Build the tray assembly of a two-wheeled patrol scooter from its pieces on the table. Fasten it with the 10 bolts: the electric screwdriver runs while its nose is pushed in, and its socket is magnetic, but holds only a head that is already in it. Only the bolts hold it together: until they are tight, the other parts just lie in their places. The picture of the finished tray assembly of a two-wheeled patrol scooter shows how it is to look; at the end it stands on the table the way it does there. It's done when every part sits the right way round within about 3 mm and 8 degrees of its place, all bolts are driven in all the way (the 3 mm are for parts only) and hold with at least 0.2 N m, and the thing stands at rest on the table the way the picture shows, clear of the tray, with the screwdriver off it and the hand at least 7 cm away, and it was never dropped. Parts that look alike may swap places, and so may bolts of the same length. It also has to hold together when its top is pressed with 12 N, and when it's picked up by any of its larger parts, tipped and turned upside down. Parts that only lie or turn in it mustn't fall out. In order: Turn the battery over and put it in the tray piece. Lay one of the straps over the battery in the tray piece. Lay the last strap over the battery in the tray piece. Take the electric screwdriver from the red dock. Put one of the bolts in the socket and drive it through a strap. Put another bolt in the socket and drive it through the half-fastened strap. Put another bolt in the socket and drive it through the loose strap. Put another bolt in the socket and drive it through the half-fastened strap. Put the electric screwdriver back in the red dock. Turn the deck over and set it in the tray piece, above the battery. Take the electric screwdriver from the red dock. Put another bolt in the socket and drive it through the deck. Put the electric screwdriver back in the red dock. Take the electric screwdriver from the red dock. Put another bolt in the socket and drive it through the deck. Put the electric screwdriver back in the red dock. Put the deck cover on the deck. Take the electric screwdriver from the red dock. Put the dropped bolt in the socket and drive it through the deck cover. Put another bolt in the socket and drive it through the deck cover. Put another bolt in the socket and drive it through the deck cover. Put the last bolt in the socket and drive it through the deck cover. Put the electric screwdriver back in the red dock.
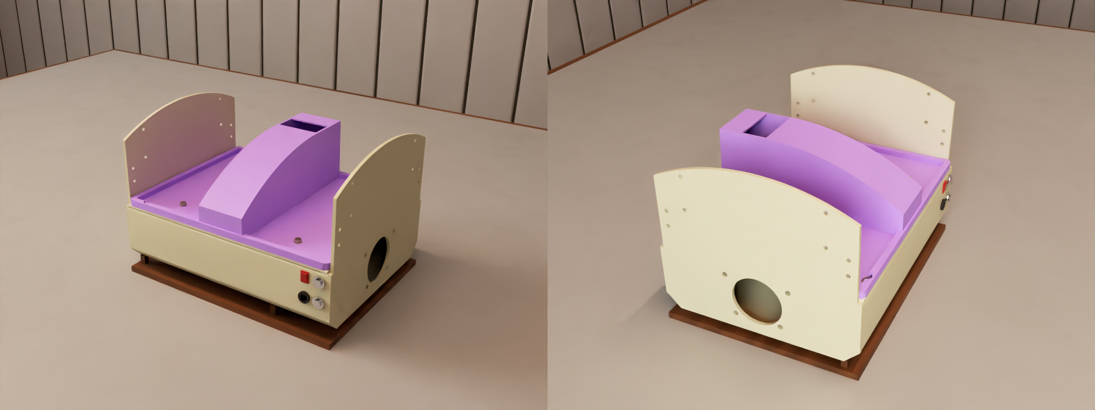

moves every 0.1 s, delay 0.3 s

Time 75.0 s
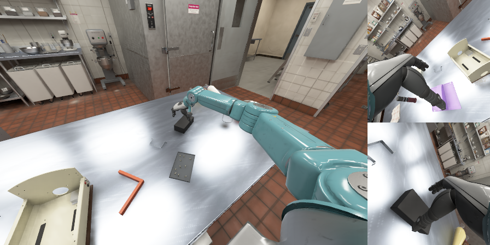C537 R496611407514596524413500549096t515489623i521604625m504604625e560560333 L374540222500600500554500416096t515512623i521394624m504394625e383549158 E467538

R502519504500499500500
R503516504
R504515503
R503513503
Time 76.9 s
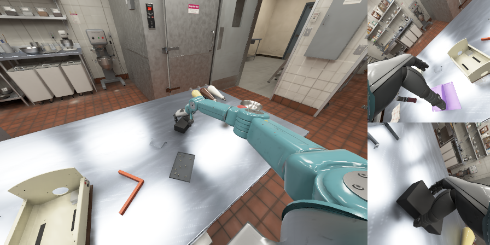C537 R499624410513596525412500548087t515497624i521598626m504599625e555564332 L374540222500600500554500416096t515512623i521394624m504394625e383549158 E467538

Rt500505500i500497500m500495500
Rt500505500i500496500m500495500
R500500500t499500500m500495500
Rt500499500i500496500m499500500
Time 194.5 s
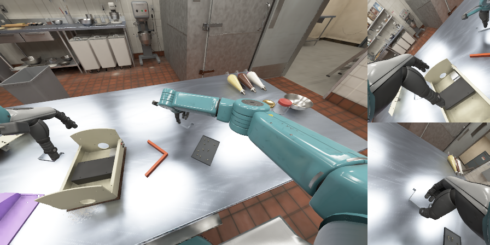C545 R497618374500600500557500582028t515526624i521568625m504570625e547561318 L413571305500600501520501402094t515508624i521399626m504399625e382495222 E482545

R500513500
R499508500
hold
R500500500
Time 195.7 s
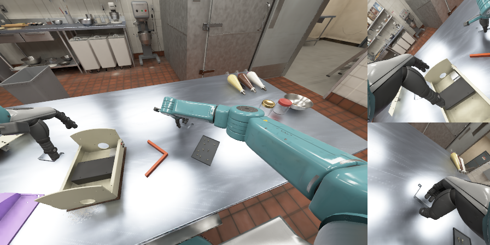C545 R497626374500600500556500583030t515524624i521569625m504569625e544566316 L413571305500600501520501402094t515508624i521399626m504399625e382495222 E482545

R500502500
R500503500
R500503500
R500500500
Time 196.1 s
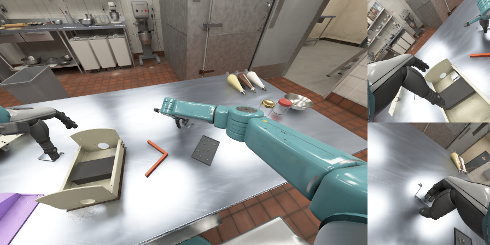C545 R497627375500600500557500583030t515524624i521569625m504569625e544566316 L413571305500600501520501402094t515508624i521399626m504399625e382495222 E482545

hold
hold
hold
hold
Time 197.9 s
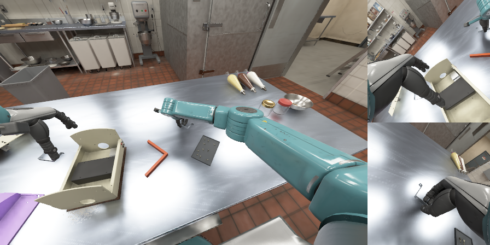C545 R497628375500600500556500583010t515533624i521559626m504558625e544566316 L413571305500600501520501402094t515508624i521399626m504399625e382495222 E482545

Rt499504500m500496500
Rt499504500
Rt500503499i500495498m500499499
Rt501508497i499491497m500497498
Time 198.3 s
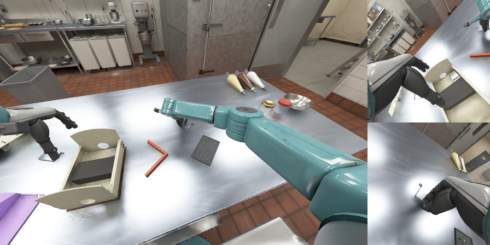C545 R497628375500600500556500583000t516538624i521552626m504552626e544566316 L413571305500600501520501402094t515508624i521399626m504399625e382495222 E482545

Rt501514494i499488495m500495497
Rt502516494
Ri499489495
hold
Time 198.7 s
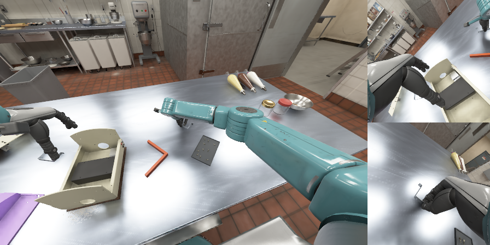C545 R497628375500600500556500583000t515539624i521550626m504551625e544566316 L413571305500600501520501402094t515508624i521399626m504399625e382495222 E482545

hold
hold
hold
hold
Rm501495498
hold
hold
hold
hold
Rt502516494
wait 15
Rt503516494
hold
hold
hold
hold
hold
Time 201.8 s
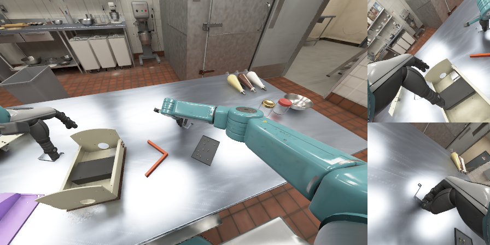C545 R497628375500600500556500583000t516539624i522549625m504551625e544566316 L413571305500600501520501402094t515508624i521399626m504399625e382495222 E482545

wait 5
Li499499500m500510500
Lt500502499i497497499m500533491
Lt500503499i495497499m501551469
Rt502517494 Lt500504499i495497499m502544455
hold
Li499498499m501506483
Rt502516494 Lm501502493
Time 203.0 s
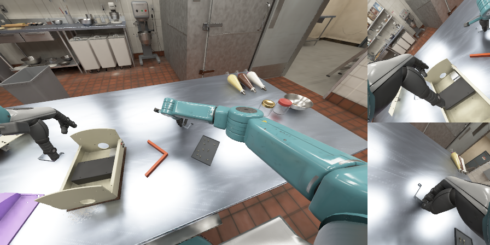C545 R497628375500600500556500583000t516539624i522549625m504551625e544566316 L413571305500600501520501402078t515509624i518397625m504434614e382495222 E482545

Lm500500495
hold
hold
Rm500495497 E505499
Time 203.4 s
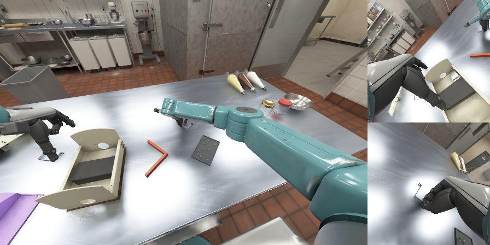C545 R497628375500600500556500583000t516539624i522550625m504551625e544566316 L413571305500600501520501402071t515512623i515395624m506457579e382495222 E482545

E526496
E558492
E588489
E604487
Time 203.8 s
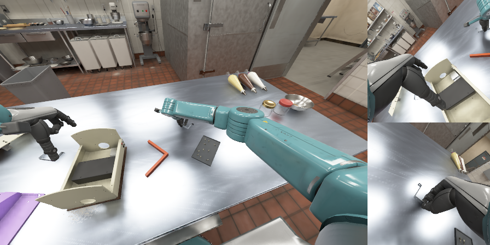C545 R499628375500600500558500582000t516539624i522550625m504551625e545566315 L414571306500600501519501402071t515512623i515394624m506456575e382495224 E483545

E600487
E575490
hold
hold
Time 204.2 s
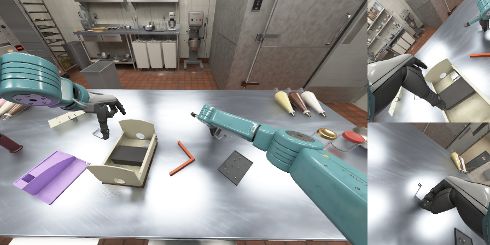C542 R542629367500600500580500560000t516539624i522550625m504551625e569567296 L441572328501600501488501401071t515512623i515394624m506456575e385496259 E501543

hold
hold
hold
hold
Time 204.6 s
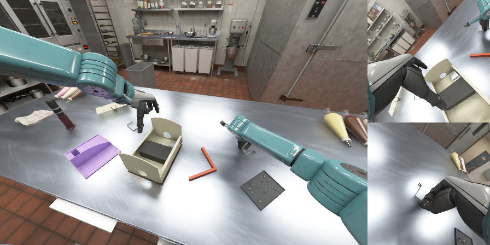C540 R576629351500600500592500538000t516539624i522550625m504551625e583568276 L468572339501600501463501407071t515512623i515394624m506456575e397497287 E515541

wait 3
Rt502517493
L498499501
L494498502
L488497503501499499500
R499500500 L482496504e485506489
L477494505501498498500
L473493507501497497500e479510483
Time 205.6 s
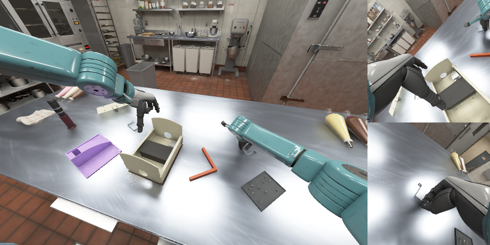C540 R577629351500600500593500538000t516540624i522550625m504551625e583568276 L467572340501600501463501407071t515512623i515394624m506456575e396497287 E516541

R500500500 L469494507501495497500
L466494506501493497500
L465497505500493496500
L467500503499494495500
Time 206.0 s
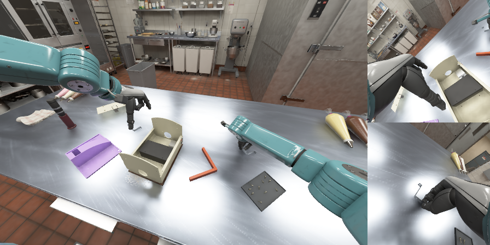C540 R576629351500600500593500538000t516540624i522550625m504551625e583568276 L458569342504600503466504406071t515512623i515394624m506456575e388501281 E516541

L472504501498495494500e478532484
Ri497488495 L479508498497497493500
L487512497496498492500e485542492
Ri498489495 L494513498495498492500e490546498
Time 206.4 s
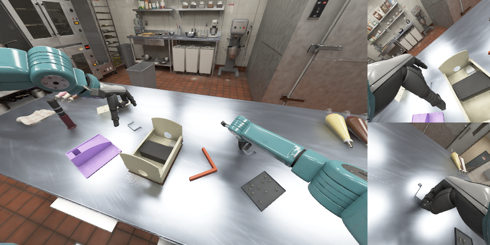C540 R576629351500600500593500538000t516540624i522550625m504551625e584568276 L444568344511599503475506403071t515512623i515394624m506456575e376513273 E516541

Ri500489496e500500500 L501512500495497492500e495546505
Ri501490496 L509508502495496491500
L516503504495496491500e506541517
Ri500489496 L524502505494497491500e512540524
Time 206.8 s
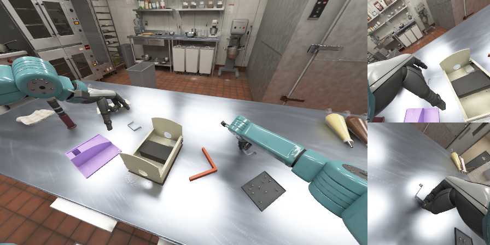C540 R576629351500600500593500538000t515540624i519550625m504551625e584568276 L438571343521598499479504402071t515512623i515394624m506456575e370530269 E516541

L532497506495499493500e517533529
L536495504496500495500
L540490502497502497500e525519534
L542488501498503498500
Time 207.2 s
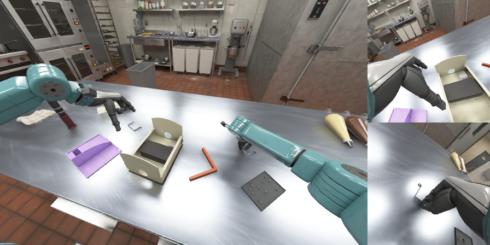C540 R576629351500600500593500538000t516539624i521549625m504551625e583568276 L445574345536593492485498401071t515512623i515394624m506456575e372548276 E516541

L542485500499504500500e530504535
L541483498500504502500
L538481496502504503500e531492531
L536480494503504504500
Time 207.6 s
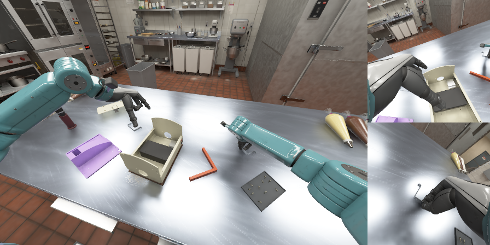C540 R576630351500600500593500538000t516539624i522549625m504551625e583568276 L462571346541590487482494402071t515512623i515394624m506456575e383558291 E516541

L532481494503503505500e528485524
L529482494503503505500
L524484493504502505500e523483516
L520486493504502504500
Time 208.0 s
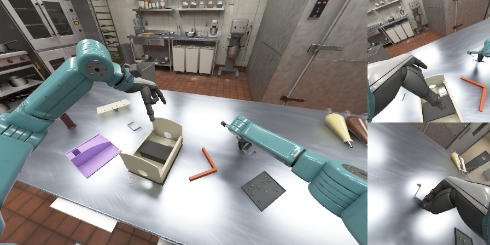C540 R576629351500600500593500538000t516539624i522549625m504551625e584568276 L478563344536592486476494403071t515512623i515394624m506456575e396555304 E516541

L515488494504502504500
L512491496503501503500e512489506
L508494497502500502500
L504496498
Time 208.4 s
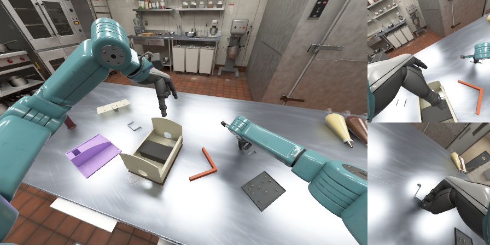C540 R576629351500600500593500538000t516539624i522549625m504551625e583568276 L489556341528595490473498404071t515512623i515394624m506456575e407548311 E516541

hold
hold
hold
hold
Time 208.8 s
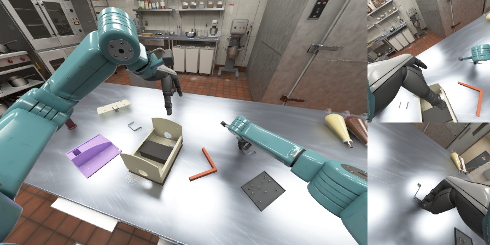C540 R576630351500600500593500538000t516539624i522549625m504551625e583568276 L492553340525597493473500404071t515512623i515394624m506456575e411545314 E516541

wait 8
R500493500
R500481500
R497471499500501502500
R491465498500503505500
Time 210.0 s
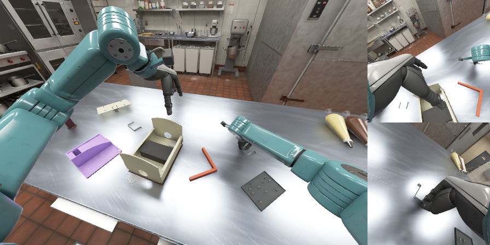C540 R576629351500600500593500538000t516539624i522549625m504551625e583568276 L492553340525597493473500404071t515512623i515394624m506456575e411545313 E516541

R485465497498505509500
R478467497497507513500t503518493
R473470497497507515500
R471470497497508515500
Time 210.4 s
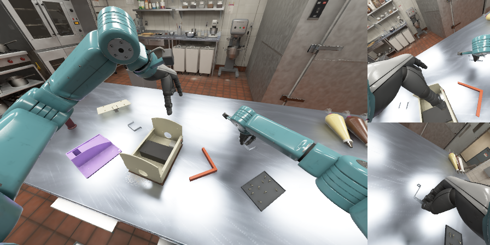C540 R575619350497600500593503536000t516539624i522549625m504551625e586564276 L492553340525597493473500404071t515512623i515394624m506456575e411545314 E516541

R471471496497508516500e494484507
R472473496497508516500e498480506
R473473496497508516500e499479505
R471473495497508517500e499479504
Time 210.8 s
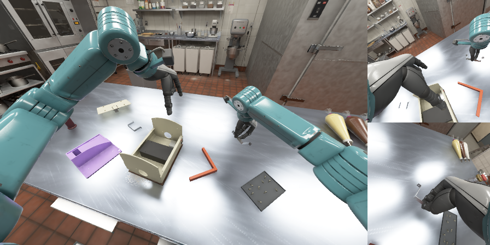C540 R561603349473596498593527524000t516539624i522549625m504551625e584559278 L492553340525597493473500404071t515512623i515394624m506456575e411545313 E516541

R470472494497508517500e500479503
R471473493497508516500t502518493e501481502
R472473493497508516500e501483501
R473472494497508516500e500485500
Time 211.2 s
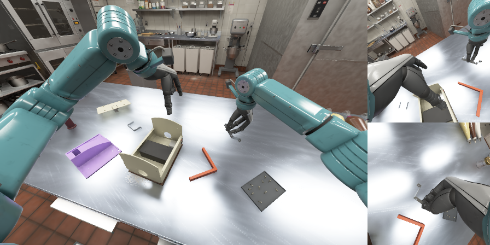C540 R548591347450587499586549511000t516539624i522549625m504551625e583550280 L492553340525597493473500404071t515512623i515394624m506456575e411545313 E516541

R472474494497508517500e501487500
R470477494498508517500
R469481493498508516500
R469485494499508516500
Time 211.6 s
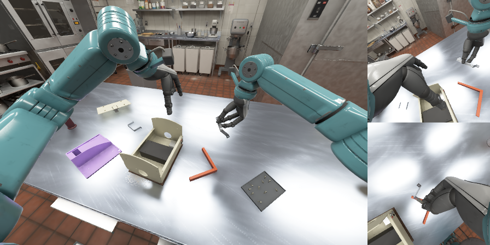C540 R535579344432573503573568499000t516539624i522549625m504551625e584543281 L492553340525597493473500404071t515512623i515394624m506456575e411545314 E516541

R467488494501508516500
R465491494502508516500e504513498
R463494493503508516500 L501500500
R461496493503508516500
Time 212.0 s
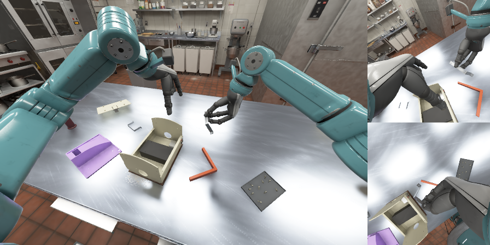C540 R521570342417555512554584490000t516539624i522549625m504551625e584543281 L492553340525597493473500404071t515512623i515394624m506456575e411545314 E516541

R465497494502507514500
R473498494502505510500
R484498496501503506500
R493499498501501503500 L500500500
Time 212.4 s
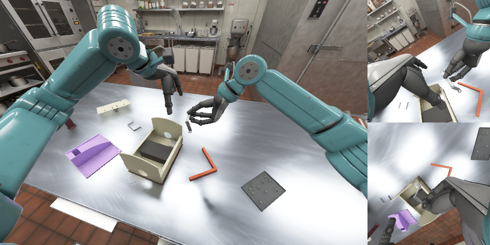C540 R504567340409534524532594489000t516539624i522549625m504551625e584549280 L492553340525597493473500404071t515512623i515394624m506456575e411545314 E516541

hold
hold
hold
hold
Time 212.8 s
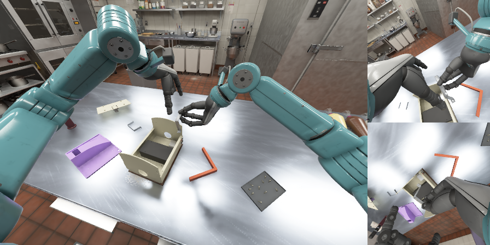C540 R498566338408526528524596489000t516539624i522549625m504551625e583553280 L492553340525597493473500404071t515512623i515394624m506456575e411545314 E516541

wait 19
Rm501495498
hold
hold
hold
hold
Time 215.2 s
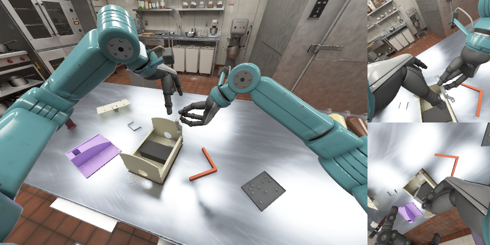C540 R498566338408526528524596490000t516539624i522549625m504551625e583553280 L492553340525597493473500404071t515512623i515394624m506456575e411545314 E516541

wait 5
L500501500500501501500t500498501i500504502
L503508499502501502500t500497501
L505515498503501503500t500497501i500503501
L505517498503500503500
L504517499502500502500
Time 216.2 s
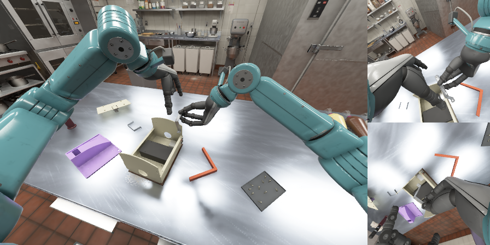C540 R498566338408526528524596490000t516539624i522549625m505551625e583553280 L492553340524597493472500404071t515512623i515395624m506456575e411545314 E516541

L504518499
L504518500
L504516500
L504514499
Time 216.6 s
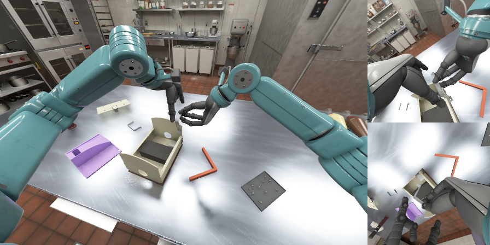C540 R498566338408526528524596490000t516539624i522549625m505551625e583553280 L494561339521598497472503404066t515509624i515400625m506456575e412548314 E516541

Rt503518493 L503509499
L501503499
hold
hold
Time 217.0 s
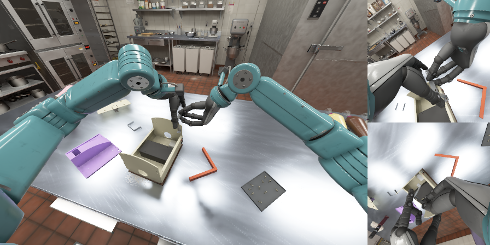C540 R498566338408526528524596490000t516539624i522549625m505551625e583553280 L496567339520598496472502404066t515509624i515400625m506456575e412552313 E516541

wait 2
Lt500499500i500499499
Lt500495500i500503500
Lt500495500
Lt500495500i500496499
Lt500495500
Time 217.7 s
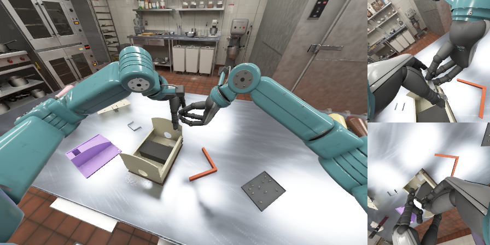C540 R498566338408526528524596490000t516539624i522549625m505551625e583553280 L496567339521598497472503404065t515509624i515400626m506456575e412552313 E516541

Lt500494500
Lt500495500
Lt500495500
Lt500499500
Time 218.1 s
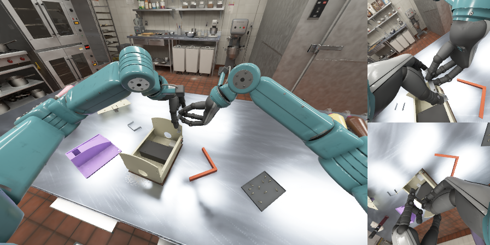C540 R498566338408526528524596490000t516539624i522549625m505551625e583553280 L496567339521598496472503404058t515502624i515400626m506456575e412552313 E516541

R500500500 Lt500495500i500504501m500500499
Lt500492501i500508502m500500497
Lm500500497
Lt500492500i500506501m500500497
Lt500492500m500500497
Lm500500497
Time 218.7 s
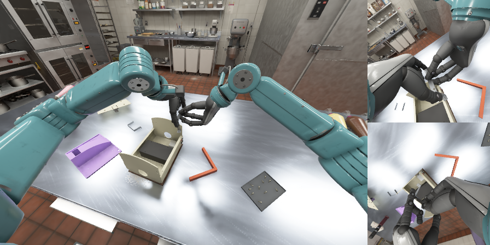C540 R498566339408526528524596490000t516539624i522549625m505551625e583553280 L496567339521598496472503404051t515496624i515402626m506456573e412552313 E516541

Lm500500497
Lt501492500m500500497
Lm500500497
Lm500500497
Lm501500497
